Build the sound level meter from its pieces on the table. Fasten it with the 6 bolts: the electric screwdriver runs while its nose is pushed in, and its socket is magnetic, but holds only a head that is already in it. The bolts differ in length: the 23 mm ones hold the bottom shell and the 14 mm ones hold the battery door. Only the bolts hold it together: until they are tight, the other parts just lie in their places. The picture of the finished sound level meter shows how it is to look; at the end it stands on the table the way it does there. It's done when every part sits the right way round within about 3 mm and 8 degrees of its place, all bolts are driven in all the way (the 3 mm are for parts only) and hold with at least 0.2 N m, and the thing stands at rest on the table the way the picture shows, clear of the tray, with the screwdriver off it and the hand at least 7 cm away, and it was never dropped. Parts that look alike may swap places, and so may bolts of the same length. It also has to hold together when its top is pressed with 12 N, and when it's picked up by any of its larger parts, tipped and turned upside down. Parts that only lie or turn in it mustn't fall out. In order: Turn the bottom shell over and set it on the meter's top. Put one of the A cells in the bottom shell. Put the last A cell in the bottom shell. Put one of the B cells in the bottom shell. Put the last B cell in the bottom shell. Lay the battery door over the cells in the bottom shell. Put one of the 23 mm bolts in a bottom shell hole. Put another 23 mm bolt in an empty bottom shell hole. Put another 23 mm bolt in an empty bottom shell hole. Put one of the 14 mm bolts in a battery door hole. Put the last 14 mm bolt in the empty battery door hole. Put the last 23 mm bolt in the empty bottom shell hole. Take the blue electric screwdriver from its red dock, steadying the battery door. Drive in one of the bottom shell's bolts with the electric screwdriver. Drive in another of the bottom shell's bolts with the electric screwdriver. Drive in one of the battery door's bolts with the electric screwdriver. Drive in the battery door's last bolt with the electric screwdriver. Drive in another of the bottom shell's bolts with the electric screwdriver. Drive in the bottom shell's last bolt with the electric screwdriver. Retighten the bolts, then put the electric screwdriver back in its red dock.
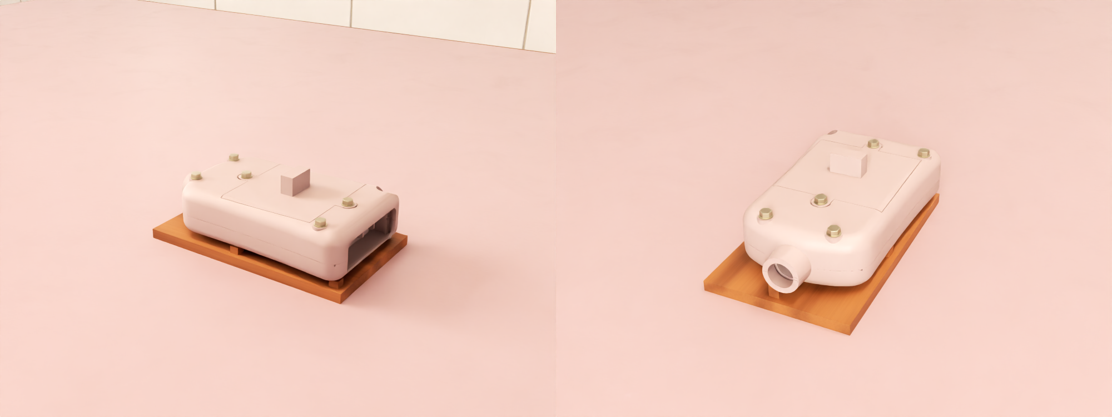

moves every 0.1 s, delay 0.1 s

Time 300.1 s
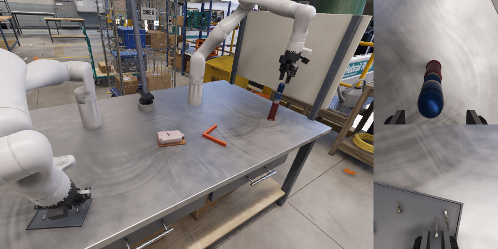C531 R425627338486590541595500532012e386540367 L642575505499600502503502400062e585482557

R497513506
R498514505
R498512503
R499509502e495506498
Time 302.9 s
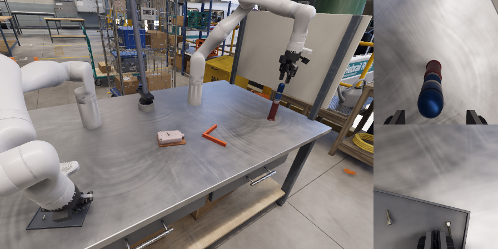C531 R424635341486590541595500531011e383542367 L642575505499600502503502400062e585482557

hold
R500498500
R500495500
R500491499
R500491499
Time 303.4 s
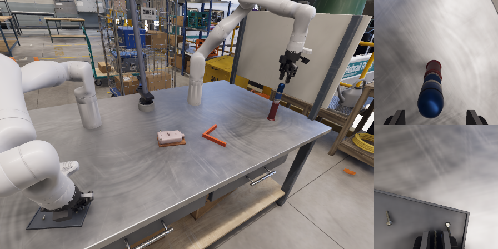C531 R424633341486590541595500531012e383541367 L642575505499600502503502400062e585482557

R500495500
hold
hold
hold
hold
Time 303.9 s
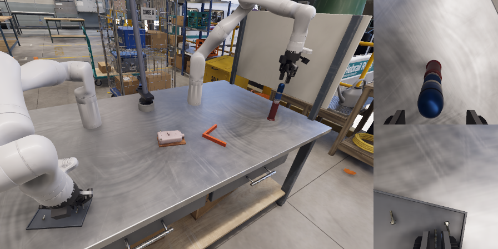C531 R424632341486590541595500531012e383540367 L642575505499600502503502400062e585482557

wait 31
R500497500
R501493500
R502487497
R503484495
R503488494
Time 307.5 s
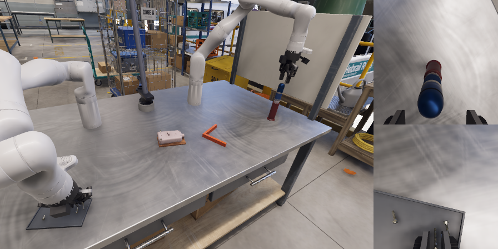C531 R424628340487590541595500531012e384539368 L642575505499600502503502400062e585482557

R502499494
R500506497
hold
hold
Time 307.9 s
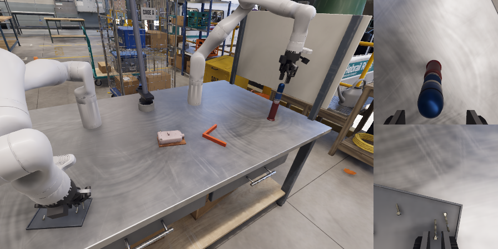C531 R425627338487590542595500531012e386540367 L642575505499600502503502400062e584482557

hold
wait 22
R500501500
R499505502
R498509505500499500500
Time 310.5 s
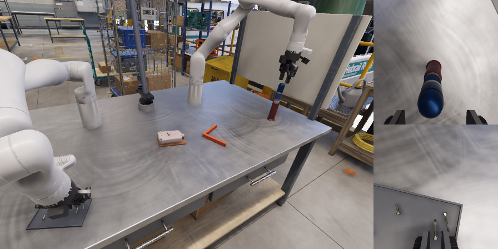C531 R425627338487590541595500531012e386540367 L642575505499600502503502400062e585482557

R497512505
R498513502
R498511502
R499509502500499500500
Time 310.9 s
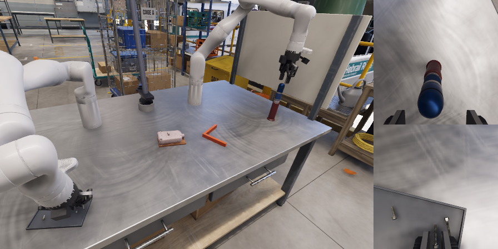C531 R424632340486590541595500532012e384541367 L642575505499600502503502400062e585482557

R500506501
R500505501
R500503500
hold
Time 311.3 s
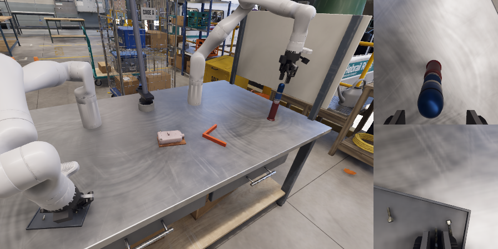C531 R424635341486590541595500533012e384542367 L642575505499600502503502400062e585482557

R500501500500500500494
R500501500500500500494
R500501500500500500494
hold
hold
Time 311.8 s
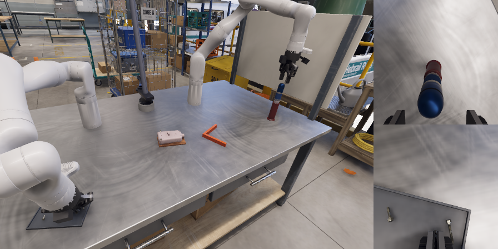C531 R424635341486590541595500533002e384542367 L642575505499600502503502400062e585482557

hold
R500501500
hold
hold
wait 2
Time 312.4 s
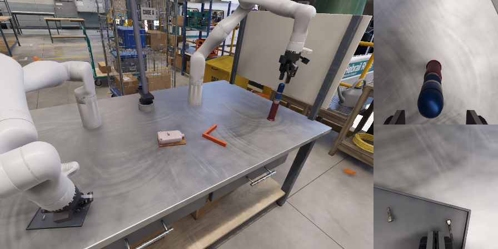C531 R424635341486590541595500533002e384542367 L642575505499600502503502400062e585482557

hold
hold
hold
R500501500500500500506
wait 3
R499500500
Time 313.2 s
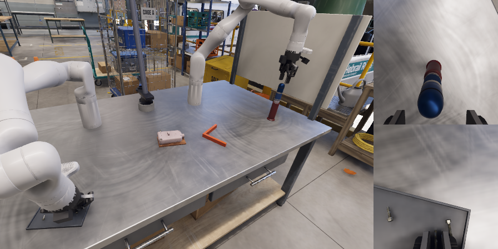C531 R424635341486590541595500533012e384542367 L642575505499600502503502400062e585482557

R500498500
R500494500
R500491500
R500491500
R500496501
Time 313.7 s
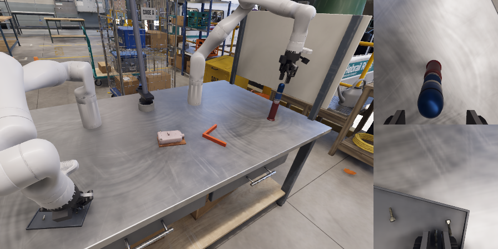C531 R424632341486590541595500533012e384540367 L642575505499600502503502400062e585482557

hold
hold
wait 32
R500499500
R500496500
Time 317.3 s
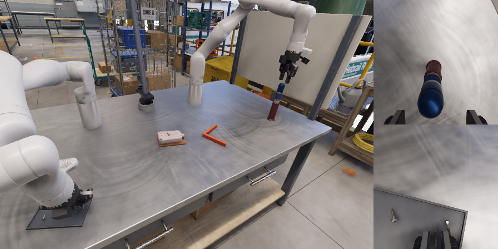C531 R424632341486590541595500533012e384540367 L642575505499600502503502400062e585482557

R501492499
R502486496
R503484494
R502491494
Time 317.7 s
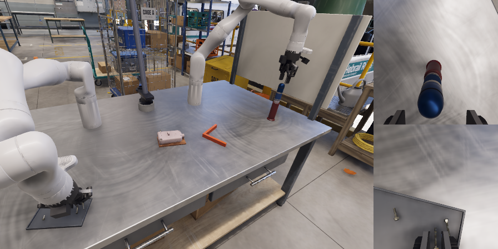C531 R425627340486590541594500533012e386538368 L642575505499600502503502400062e584482557

R501503496
R500507498
hold
hold
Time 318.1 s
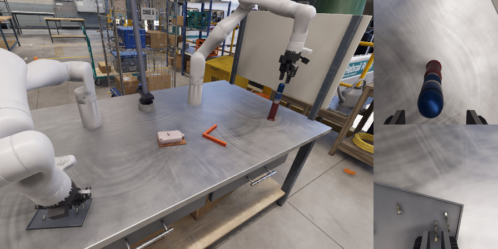C531 R425627338486590541595500533012e387540367 L642575505499600502503502400062e584482557

hold
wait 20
R500501501
R499505503
R498509504500499500500
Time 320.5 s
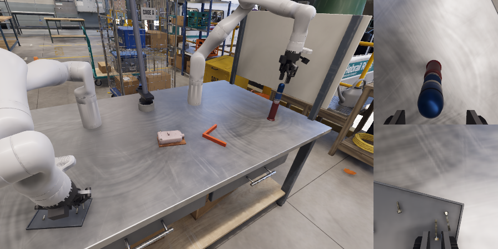C531 R425628338486590541594500533012e387540367 L642575505499600502503502400062e585482557

R498513504e493505498
R500513504
R499511503
R499507502
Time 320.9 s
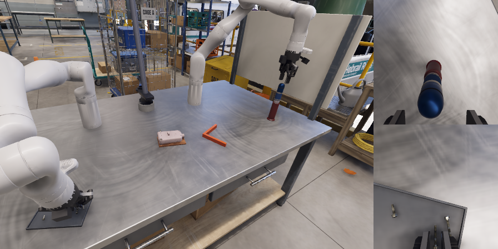C531 R425632340485590541594500534012e385542367 L642575505499600502503502400062e585482557

R499506501
R500505500
hold
hold
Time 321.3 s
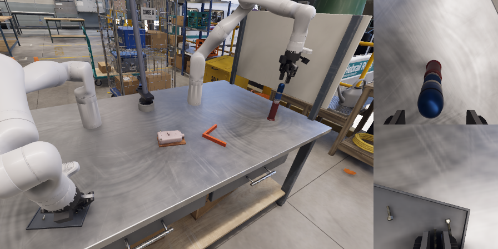C531 R424635340485590541594500534012e384543366 L642575505499600502503502400062e585482557

R500501500499500500494
R500501500499500500494
R500501500500500500489
hold
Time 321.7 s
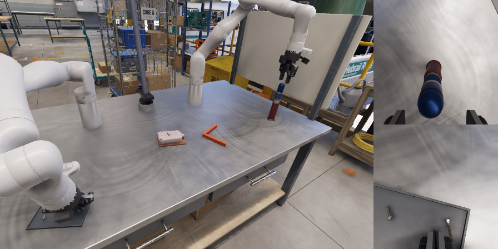C531 R424635340485590540594500533002e384542367 L642575505499600502503502400062e585482557

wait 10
R500501500500500500514
R500501500500500500506
hold
hold
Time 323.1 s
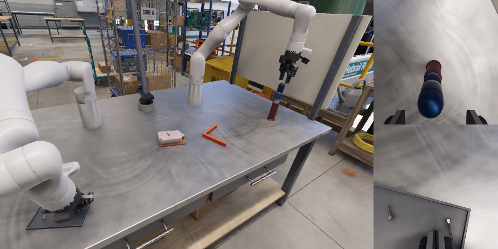C531 R424635340485590540594501533021e384542367 L642575505499600502503502400062e585482557

R500500501
R500497500
R500493500
R500490499
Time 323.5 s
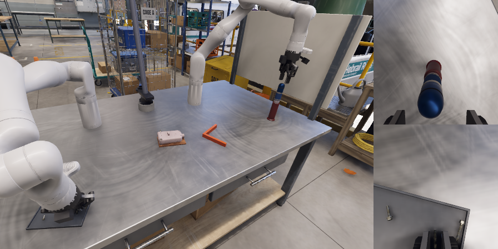C531 R424634340485590541594500533012e384542367 L642575505499600502503502400062e584482557

R501492500
hold
R500499500
R500499500
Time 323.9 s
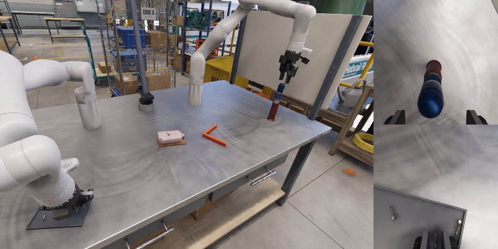C531 R425632340485590541594500533012e384540367 L642575505499600502503502400062e585482557

hold
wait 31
R500499500
R500495500
R501490499
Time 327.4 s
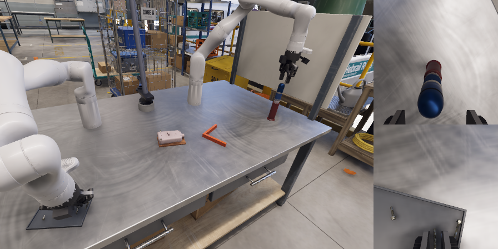C531 R425631340485590541594500533012e384540367 L642575505499600502503502400062e585482557

R502485496
R503486495
R502495494
R502504496
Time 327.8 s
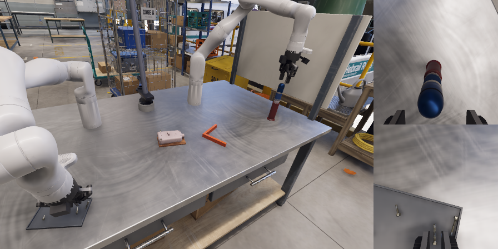C531 R425626339485590540594500533012e387539368 L642575505499600502503502400062e584482557

hold
hold
R499499499
hold
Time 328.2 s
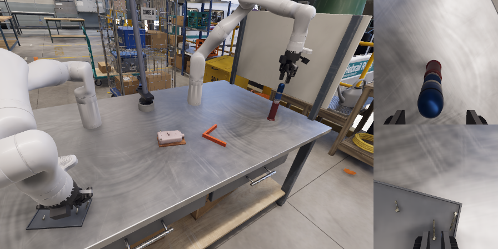C531 R426627338485590541594500534012e388540367 L642575505499600502503502400062e584482557

hold
R500500500
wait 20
R499503501
R498507503500499500500
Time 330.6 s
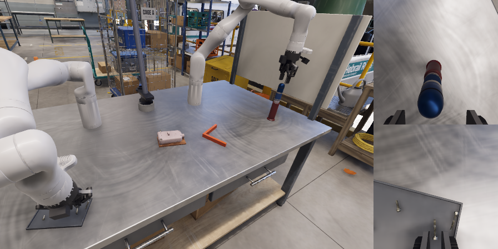C531 R426627338485590540594500533012e388540367 L642575505499600502503502400062e585482557

R497511504
R498514504500499500500
R499513502500499499500
R499509502
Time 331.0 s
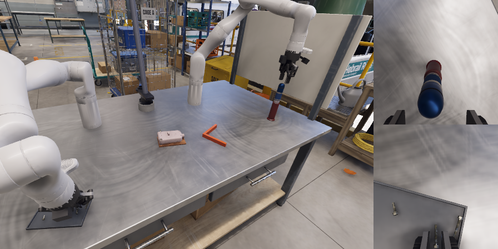C531 R425632339485590540594500535012e386541367 L642575505499600502503502400062e585482557

R499506501500500500500
R499505501
R499504501
hold
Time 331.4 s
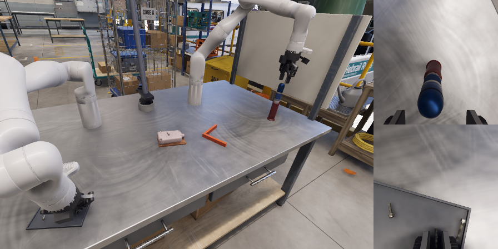C531 R424635340485590540594500535012e385542367 L642575505499600502503502400062e584482557

R500501500500500500494
R500501500500500500494
R500501500500500500494
hold
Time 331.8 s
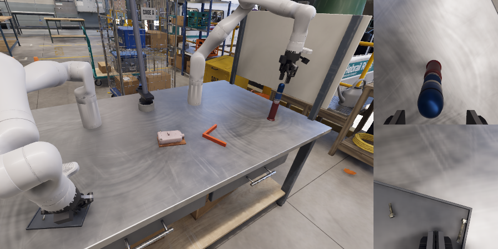C531 R424635340485590540594500535002e385542367 L642575505499600502503502400062e584482557

hold
hold
hold
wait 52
R500501500500500500506
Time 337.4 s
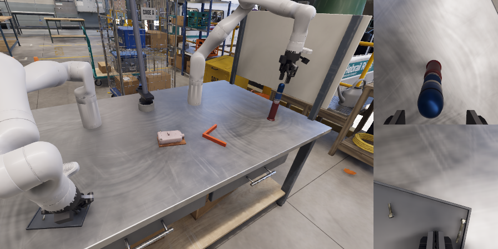C531 R424635340485590540594500535002e385542367 L642575505499600502503502400062e585482557

hold
hold
hold
R499501500
R499499500
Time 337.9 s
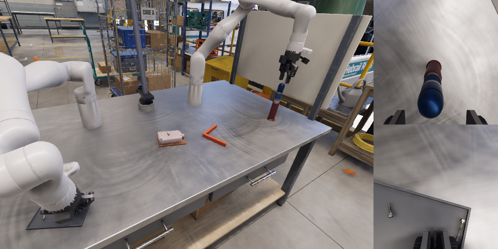C531 R425635340485590540594500535012e385542367 L642575505499600502503502400062e585482557

R499496499
R500492499
R500490499e499498500
R501493500
hold
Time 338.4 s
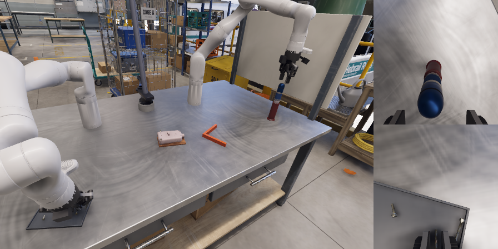C531 R425632340485590540594500535012e385541367 L642575505499600502503502400062e584482557

hold
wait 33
R500499500
R499495500
R500490498
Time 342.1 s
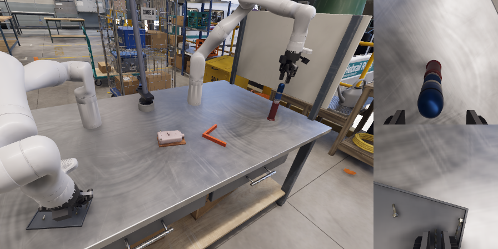C531 R425631340485590540594500535012e385541367 L642575505499600502503502400062e585482557

R502484495
R504485494
R503494495
R501504496
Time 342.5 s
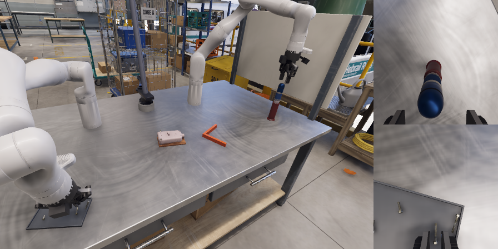C531 R425625338485590540594500535012e387539367 L642575505499600502503502400062e585482557

R501506498
hold
R500500500
hold
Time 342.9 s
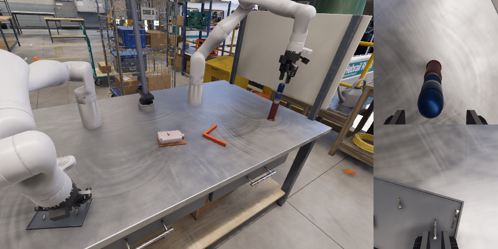C531 R426627337485590540594500535012e388541367 L642575505499600502503502400062e584482557

hold
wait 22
R499504501500501500500
R498509502
R497513503501501500500
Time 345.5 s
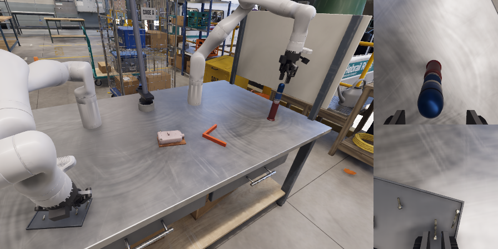C531 R425628337485590540594500534012e387541367 L642575505499600502503502400062e585482557

R498514503501501500500
R499512502500501500500
R499509502
R499506502
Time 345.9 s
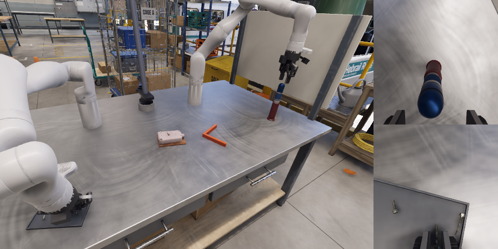C531 R425633338486590541594500533012e386543366 L642575505499600502503502400062e584482557

R499505502
hold
R500502500
R500502500500500500494
R500502500500500500494
R500502500500500500494
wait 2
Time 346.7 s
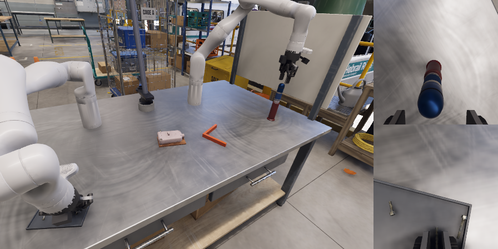C531 R424635339486590541594500533012e385543366 L642575505499600502503502400062e584482557

hold
R500502500500500500489
R501499500
hold
